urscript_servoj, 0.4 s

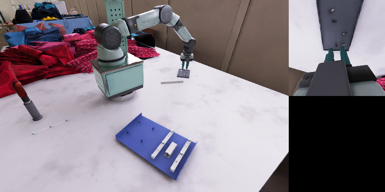R joints -90 73 -6 61 18 43 113, 4 608 33, -11 8 -99, -61 -79 0, 24. Camera 772 -308 553, -69 44 -58, 56 83 -3
servoj([-1.5717, 1.2744, -0.1005, 1.0654, 0.3149, 0.7471, 1.9808])
rq_move(190)

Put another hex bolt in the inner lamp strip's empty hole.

servoj([-1.5723, 1.2906, -0.0998, 1.0532, 0.3158, 0.7429, 1.9817])
rq_move(230)
